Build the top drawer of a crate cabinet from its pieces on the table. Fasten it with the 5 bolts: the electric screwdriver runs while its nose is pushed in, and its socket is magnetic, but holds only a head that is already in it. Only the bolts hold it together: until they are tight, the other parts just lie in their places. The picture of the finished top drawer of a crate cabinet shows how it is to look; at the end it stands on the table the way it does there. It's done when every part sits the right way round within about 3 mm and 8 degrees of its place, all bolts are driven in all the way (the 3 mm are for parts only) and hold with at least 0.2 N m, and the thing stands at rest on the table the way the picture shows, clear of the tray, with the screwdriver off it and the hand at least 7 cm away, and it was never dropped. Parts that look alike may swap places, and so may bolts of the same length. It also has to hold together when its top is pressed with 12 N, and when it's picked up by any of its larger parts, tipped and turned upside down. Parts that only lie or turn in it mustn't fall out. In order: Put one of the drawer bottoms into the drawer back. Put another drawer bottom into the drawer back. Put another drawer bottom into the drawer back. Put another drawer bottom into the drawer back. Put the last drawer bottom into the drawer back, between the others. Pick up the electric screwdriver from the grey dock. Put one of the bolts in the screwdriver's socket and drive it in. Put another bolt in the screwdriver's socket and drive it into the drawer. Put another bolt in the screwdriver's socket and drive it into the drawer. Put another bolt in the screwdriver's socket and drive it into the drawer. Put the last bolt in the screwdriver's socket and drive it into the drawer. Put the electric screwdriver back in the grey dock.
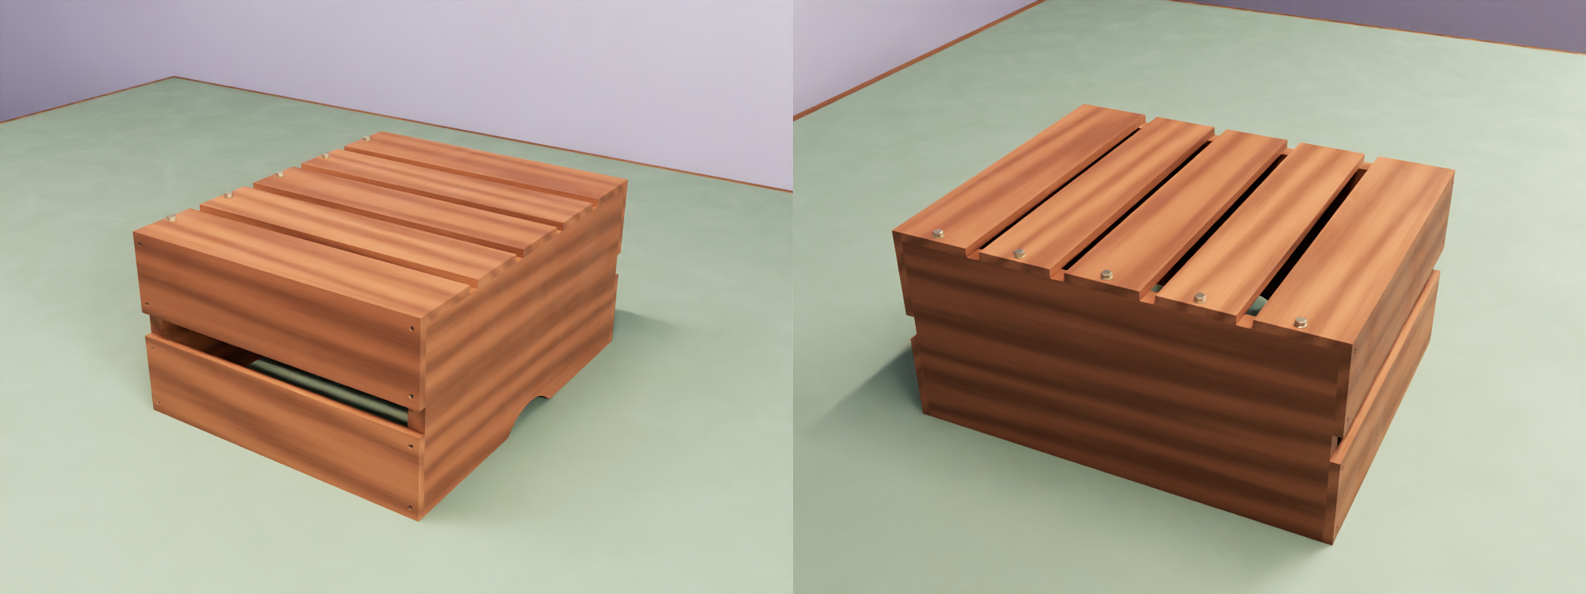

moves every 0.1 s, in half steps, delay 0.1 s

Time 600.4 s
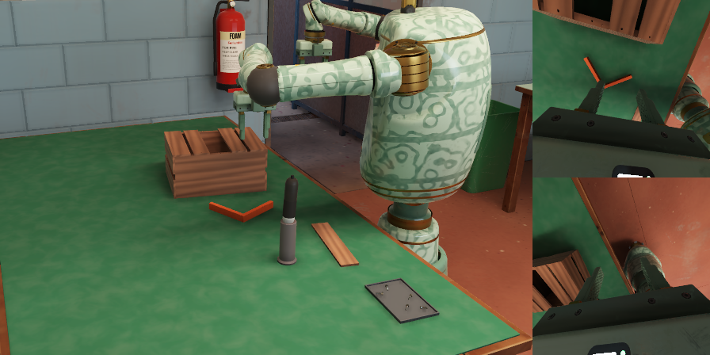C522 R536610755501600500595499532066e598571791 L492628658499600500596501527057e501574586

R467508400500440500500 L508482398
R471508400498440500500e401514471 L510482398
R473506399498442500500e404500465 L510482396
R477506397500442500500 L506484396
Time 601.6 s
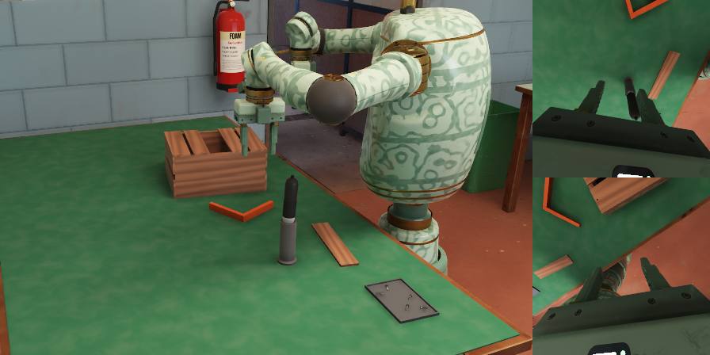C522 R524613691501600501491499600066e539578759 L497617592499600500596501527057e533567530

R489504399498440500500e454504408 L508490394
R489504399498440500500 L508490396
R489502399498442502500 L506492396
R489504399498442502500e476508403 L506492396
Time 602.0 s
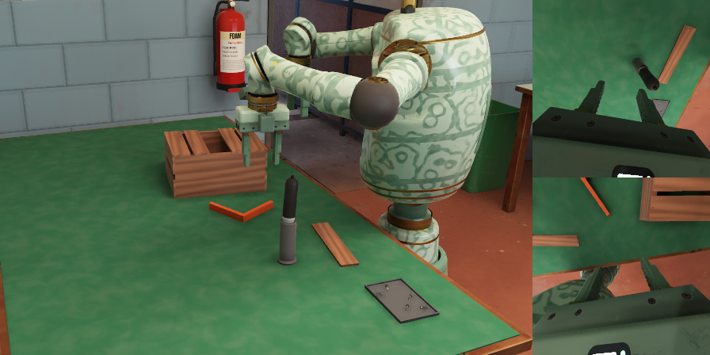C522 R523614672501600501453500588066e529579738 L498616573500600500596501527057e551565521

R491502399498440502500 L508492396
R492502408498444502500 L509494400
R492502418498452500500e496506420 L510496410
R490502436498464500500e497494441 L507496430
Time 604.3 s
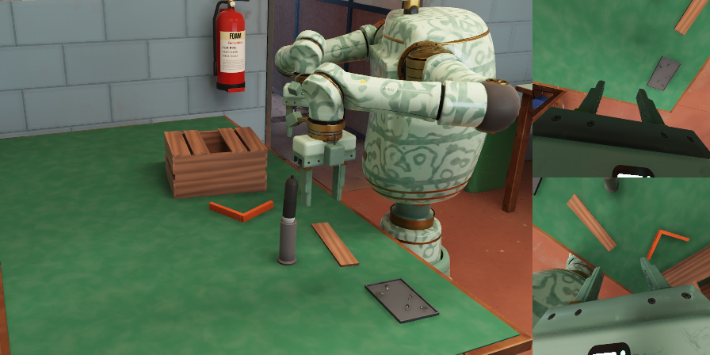C522 R527615620500600500401500516066e517580691 L532614517500600499588500548057e600563513

B495496578
B495496576
B495497572
B496498566
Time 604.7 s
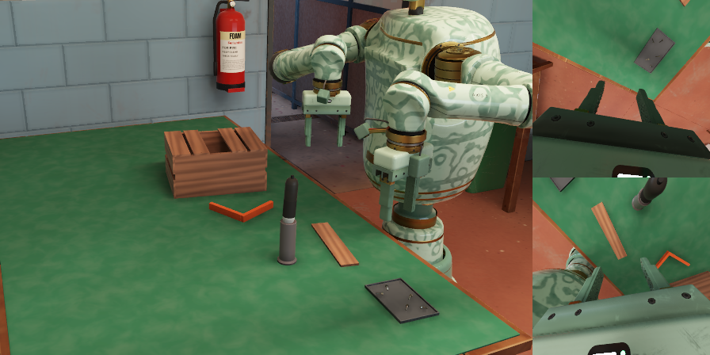C522 R538615605500600500400500493066e513580671 L566613505500600499574500567057e633563517

B497498557
B497498547
B497498535
B498499522
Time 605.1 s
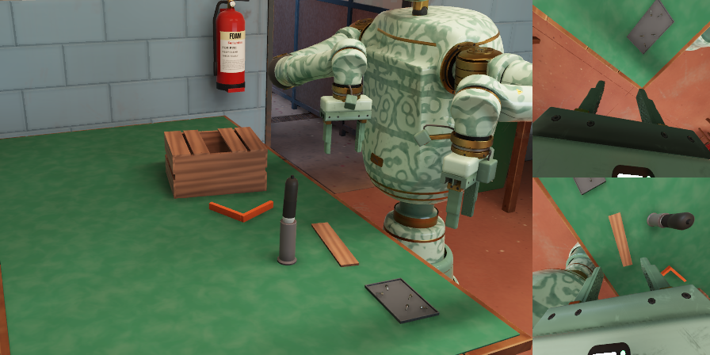C522 R548615595500600500403500477066e512580656 L591614502500600499563500578057e658563524

hold
hold
hold
hold
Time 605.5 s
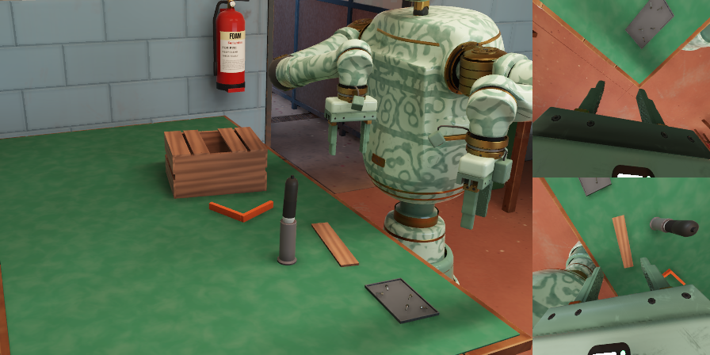C522 R549615594500600500403500475066e513580652 L595614501500600499561500579057e663563527

hold
hold
hold
hold
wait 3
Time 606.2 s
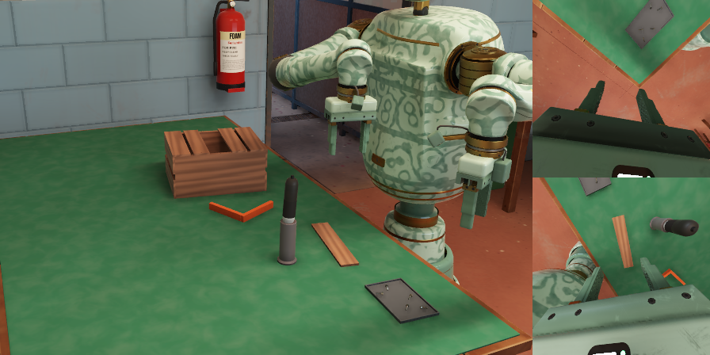C522 R549615594500600500403500475066e513580652 L595614502500600499561500579057e663563527

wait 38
R500502500
R500512502
R500526502
R500548500
R500568500
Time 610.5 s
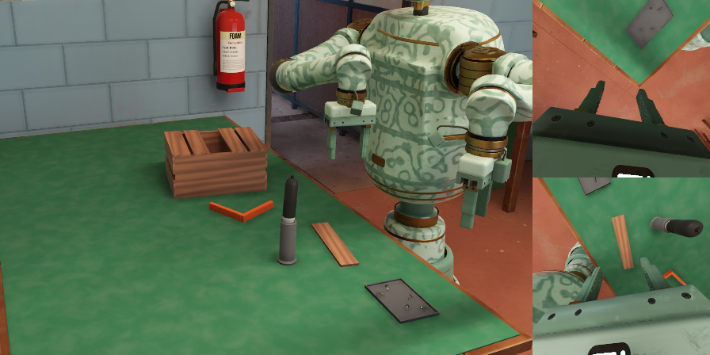C522 R549619594500600500403500475066e513583653 L595614502500600499561500579057e663563527

R500588502
R500598502e531592521
R500602502
R500604500
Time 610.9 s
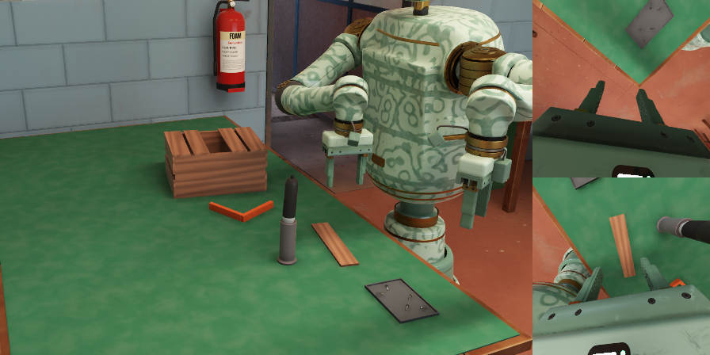C522 R549639594500600500403500475066e517598656 L595614502500600499561500579057e663563527

R500604502
R497604504
R497594504e541558525
R498578502
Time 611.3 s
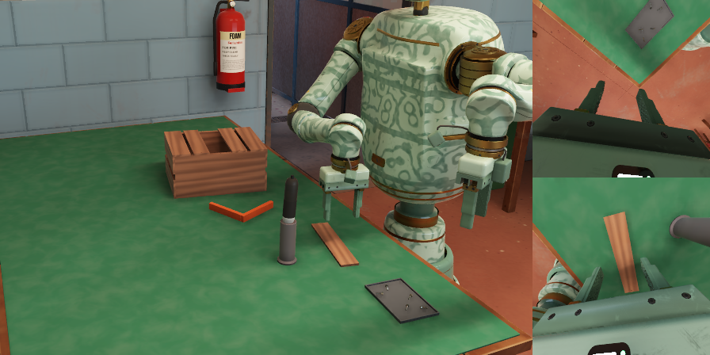C522 R549661594500600500403500475066e526615661 L595613502500600499561500579057e663563527

R498556500
R498536500
R498518500
hold
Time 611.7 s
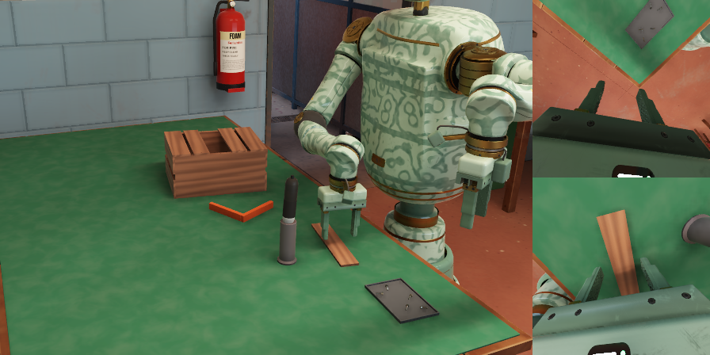C522 R548672594500600500403500475066e531621664 L595613502500600499561500579057e663563527

hold
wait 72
R500500502500500500493
R500506502
R500514502500500500495
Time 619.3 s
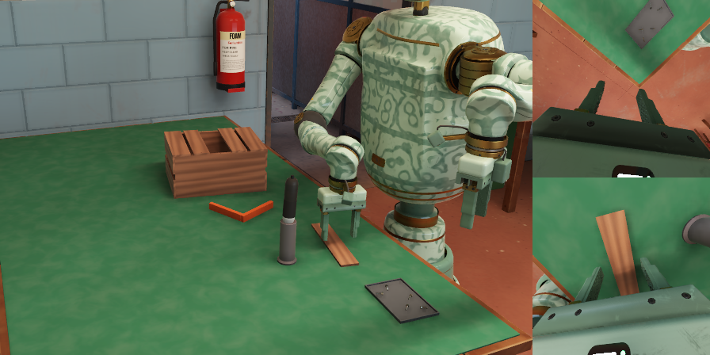C522 R548672594500600500403500475060e531621664 L595614502500600499561500579057e663563527

R500522502
R500526502
R500526502
R498524502
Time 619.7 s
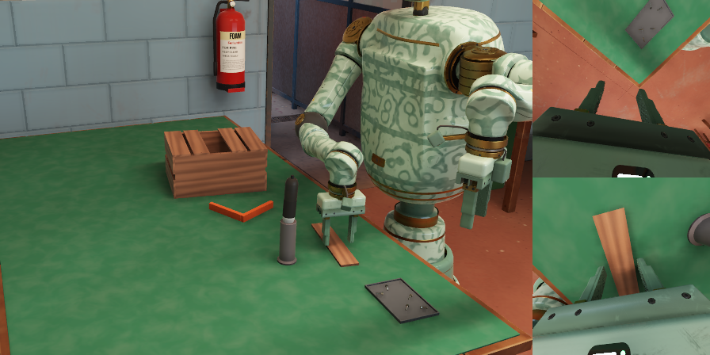C522 R548676595500600500403500475055e532622665 L595614502500600499561500579057e663563527

R500516500
R500508500
hold
hold
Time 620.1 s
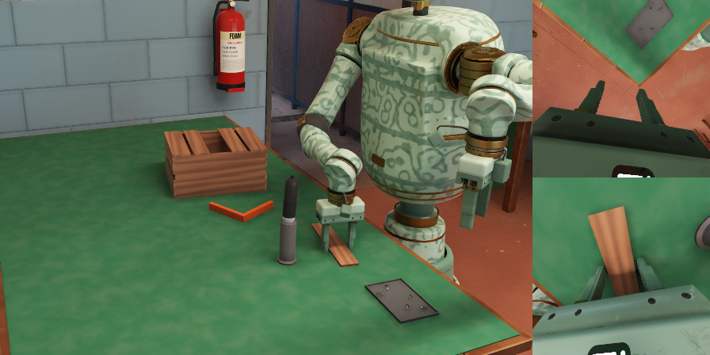C522 R548680595500600500403500475055e533623665 L595614502500600499561500579057e663563527

R500500502500500500493
hold
hold
R500498500500500500493
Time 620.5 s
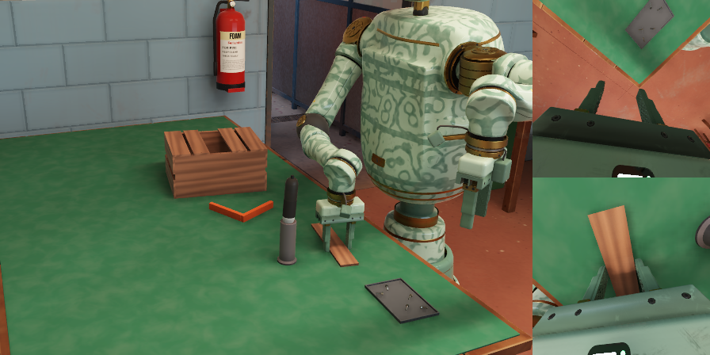C522 R548680595500600500403500475048e533623665 L595614502500600499561500579057e663563527

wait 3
R502498500500500500493
R502500500500500500504
hold
hold
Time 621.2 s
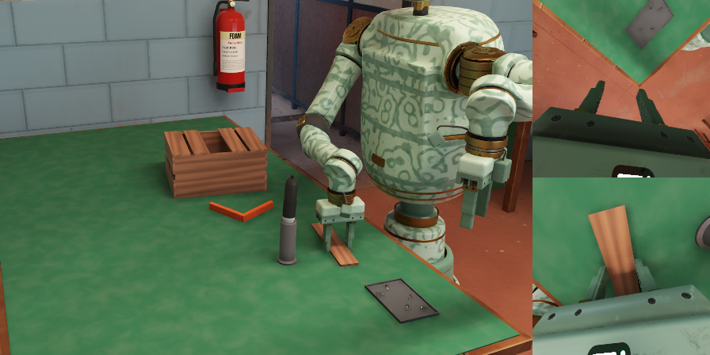C522 R548680595500600500403500475046e533623665 L595614502500600499561500579057e663563527

R500498502
hold
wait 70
R500498500
R500486500
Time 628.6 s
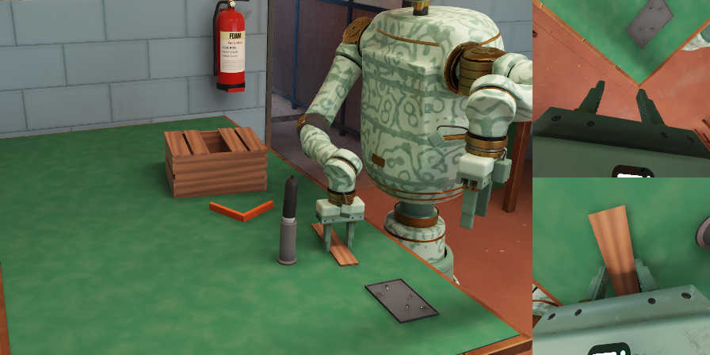C522 R548680595500600500403500475046e533623665 L595614502500600499561500579057e663563527

R500472500
R500452502
R500432502e487486494
R502414500
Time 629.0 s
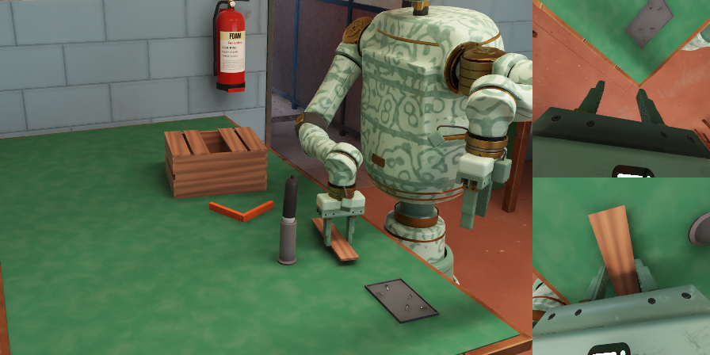C522 R548675595500600499403500475046e532622665 L595614502500600499561500579057e663563527

R504404499
R502398498
R500396500
R500396500
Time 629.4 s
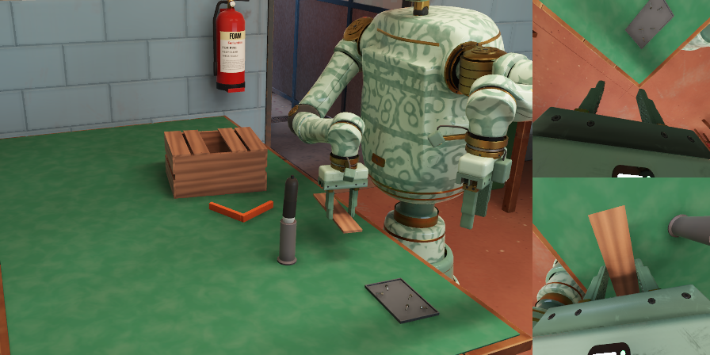C522 R548655595500600499403500475046e526615662 L595614502500600499561500579057e663563527

R500394500
R500394500500502498500
R495398503500504498500
R487412518502512500500e464422500
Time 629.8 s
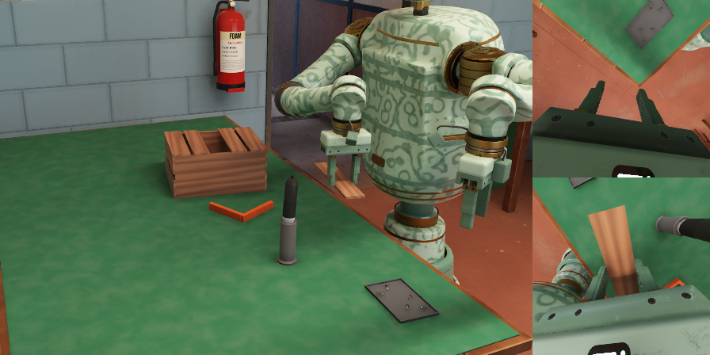C522 R548633595500600499403500475046e516597657 L595614502500600499561500579057e663563527

R479432533502524500500
R466456551500538498500
R451476565500548498500
R439488578502556498500
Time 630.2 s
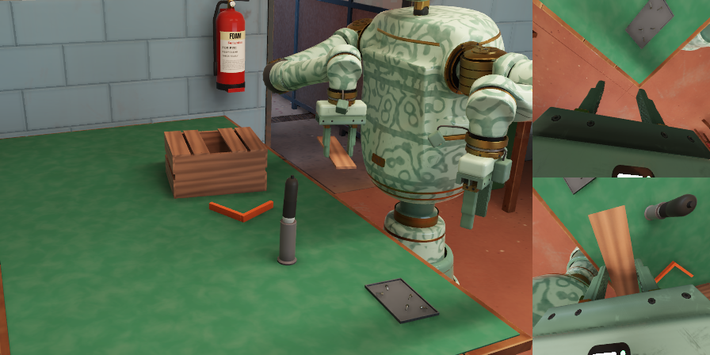C522 R543619601500600499400500492046e507583661 L595614501500600499561500579057e663563527

R435494583502562500500
R434496585502564500500e458480599
R436500585502564500500
R436504585502564498500
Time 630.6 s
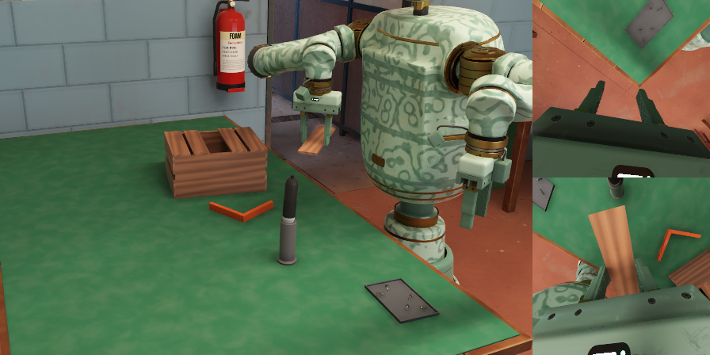C522 R530617617500600499406500534046e497578680 L595614502500600499561500579057e663563527

R438506586502564498500
R438512586502564500500
R439516584502564500500
R437518583500564500500e510506603
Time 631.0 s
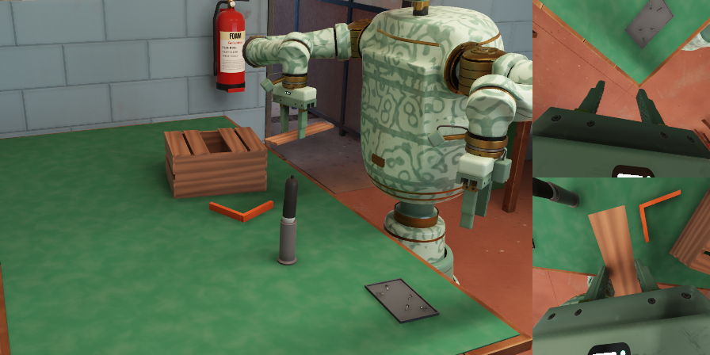C522 R517619635500600500431500573046e493575702 L595613502500600499561500579057e663563527

R437518581500564500500
R437520581502562500500
R439520580502562500500
R439520578500562500500
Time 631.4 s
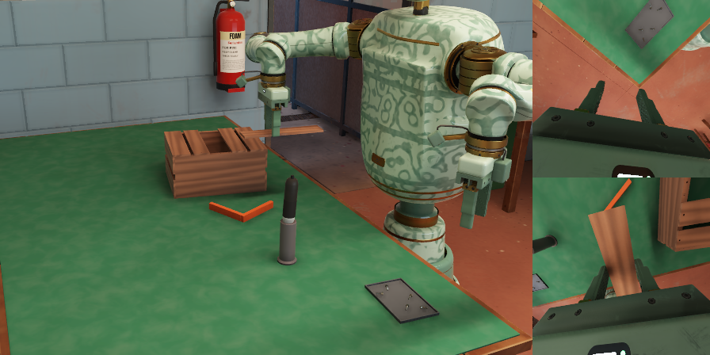C522 R503623651500600500472500596046e496576724 L595613502500600499561500579057e663563527

R437520579500562500500
R437518581502562500500
R437518581502564500500
R439516580500562502500
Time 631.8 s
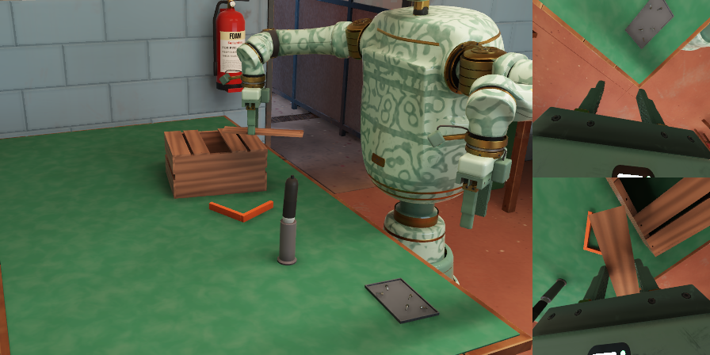C522 R490627668501600500518500598046e502576740 L595613502500600499561500579057e663563527

R439518580500562502500
R439518582502562500500
R439518584502562500500
R439518582500562502500
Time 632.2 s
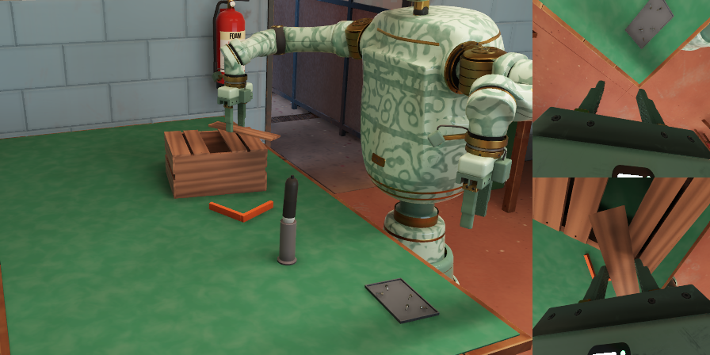C522 R476631685501600500560499580046e509575750 L595613502500600499561500579057e663563527

R441518578500562502500
R446518573500556500500
R454520564502548500500
R464522547502536502500
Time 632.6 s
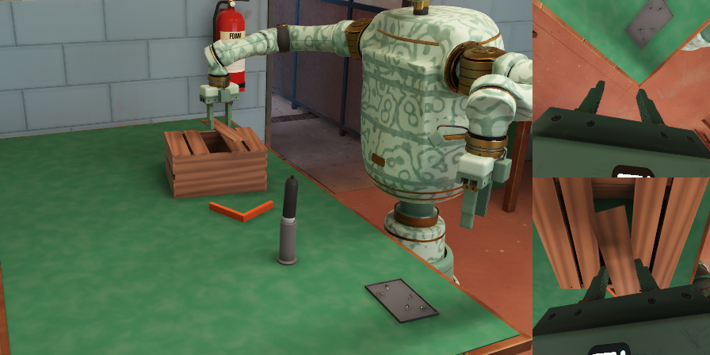C522 R463635701501600500589499546046e513574755 L595613502500600499561500579057e663563527

R477524529500524502500
R490524515
R497522506500502500500
R500514500
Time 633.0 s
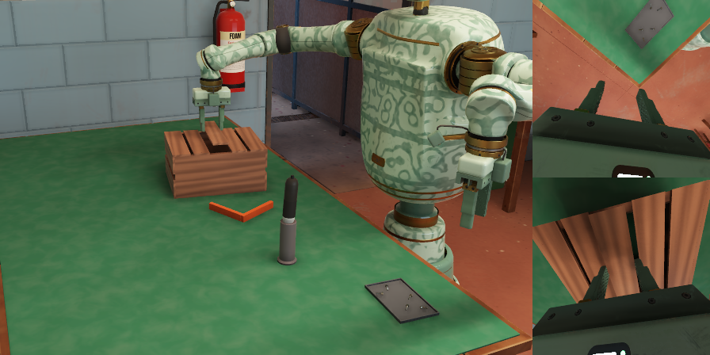C522 R457641709500600500596500527046e513575755 L595613502500600499561500579057e663563527

R502508498
R502504500
hold
hold
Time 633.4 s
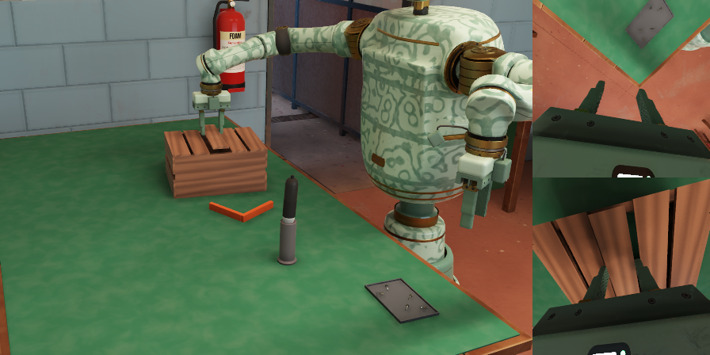C522 R457643709501600500596500528046e513576755 L595613502500600499561500579057e663563527

R500498500
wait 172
R500500502500502500500
R502504502
R501506504
